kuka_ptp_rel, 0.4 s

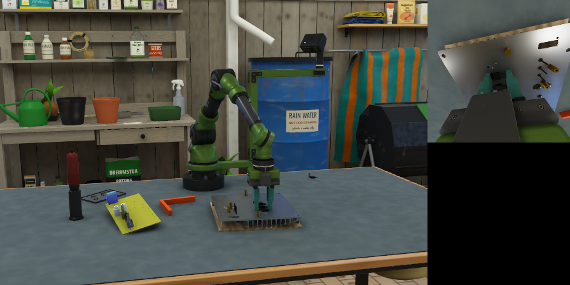R joints -10 39 5 90 -20 60 6, 463 111 49, 0 0 -100, -10 -100 0, 33. Camera 1863 -316 510, -97 19 -17, 19 98 -1

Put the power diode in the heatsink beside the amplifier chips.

PTP_REL {A1 0.08, A2 -0.14, A3 0.12, A4 -0.05, A5 -0.14, A6 0.28, A7 -0.54}
GRIP(30.1)
